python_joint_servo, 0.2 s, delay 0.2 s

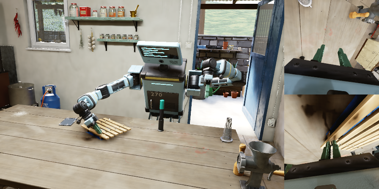R joints 103 38 -69 41 -72 95 78, 617 -339 55, -15 57 -81, -97 -24 1, 8. L joints 153 70 -90 122 -84 95 142, 457 330 328, 42 0 -91, 91 0 42, 44. Torso joints 356. Base. Camera 1877 246 691, -94 -22 -26, -24 97 3
right.servo_j([1.797, 0.662, -1.196, 0.721, -1.255, 1.656, 1.355])
right.gripper.move(0.008)
left.servo_j([2.677, 1.225, -1.572, 2.138, -1.462, 1.652, 2.487])
left.gripper.move(0.044)
torso.move(0.356)
base.move(0.000, 0.000, 0.000)

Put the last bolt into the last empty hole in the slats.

right.servo_j([1.794, 0.660, -1.196, 0.716, -1.256, 1.653, 1.351])
right.gripper.move(0.023)
